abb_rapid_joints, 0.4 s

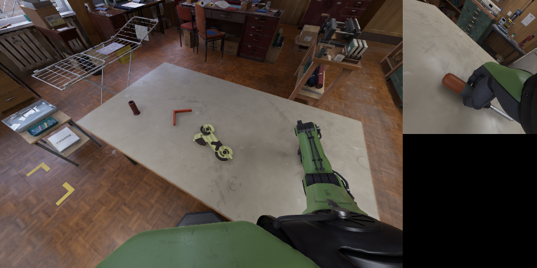R joints 23 40 55 -87 94, 424 -609 782, 0 1 -100, -39 -92 -1, 29, tips 15 27 124, 23 71 125, 6 71 125, -10 43 56. Torso joints 712. Base. Head -5 54. Camera 123 -7 1458, 59 -5 -81, -9 -100 0
MoveAbsJ [22.6,40.0,55.2,-86.9,94.2], vmax, fine, tool0;
g_MoveTo 28.7;
Set_thumb [14.7,27.5,124.0];
Set_index [23.3,71.1,125.0];
Set_middle [5.9,71.1,124.9];
Set_ring [-10.0,43.4,55.8];
Set_torso [712.0];
Set_base [0.0,0.0,0.0];
Set_head [-4.9,53.9];

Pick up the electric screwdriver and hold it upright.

MoveAbsJ [22.6,41.7,58.9,-89.9,94.6], vmax, fine, tool0;
g_MoveTo 14.1;
Set_thumb [17.0,55.4,114.0];
Set_index [21.9,58.1,121.4];
Set_middle [5.5,57.1,120.2];
Set_ring [-10.3,42.7,55.5];
